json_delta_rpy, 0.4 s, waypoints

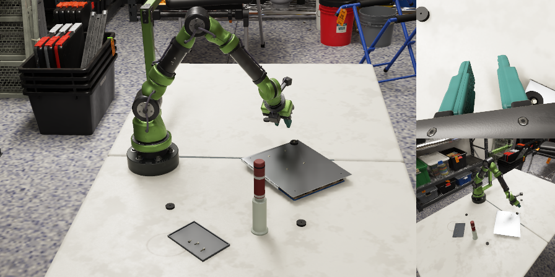R 422 165 76, 20 57 -80, 95 -32 0, 30. Camera 422 -1718 1019, -12 87 -47, 99 11 -4

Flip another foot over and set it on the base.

{"arm": {"position": {"x": -18.0, "y": 40.8, "z": -7.1}, "rotation": {"roll": -20.7, "pitch": 6.5, "yaw": 9.2}}}
